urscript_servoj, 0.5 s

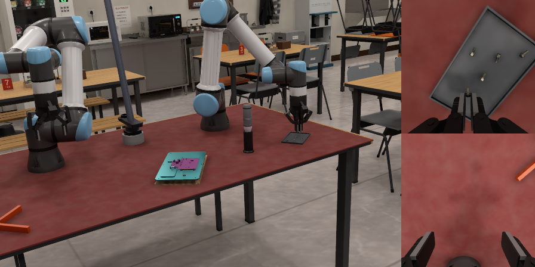R joints -27 -27 128 101 90 -28, 378 -437 986, 0 -1 -100, 0 -100 1, 81. L joints -47 8 132 140 89 -70, 445 631 806, 3 0 -100, -39 -92 -1, 6. Camera 1955 -729 1427, -83 47 -30, 51 86 -6
servoj([-0.4797, -0.4746, 2.2380, 1.7613, 1.5766, -0.4807]) # right
rq_move(14) # right
servoj([-0.8212, 0.1396, 2.2969, 2.4494, 1.5458, -1.2213]) # left
rq_move(237) # left

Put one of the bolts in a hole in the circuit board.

servoj([-0.7838, -0.1281, 2.2716, 2.2745, 1.5531, -1.3801]) # left
rq_move(255) # left
